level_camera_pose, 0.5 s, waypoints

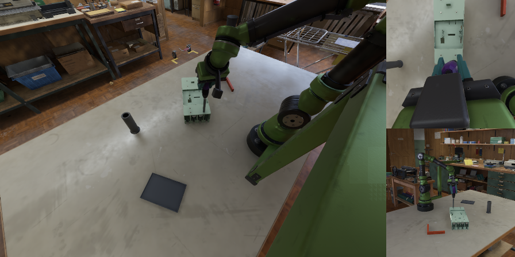R 46 315 437, -15 86 48, 96 2 27, 31. Camera 536, 0 81 58, 100 0 0
R512579359485586548596502527031

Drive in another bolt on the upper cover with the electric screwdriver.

R512576359486587548596502526000
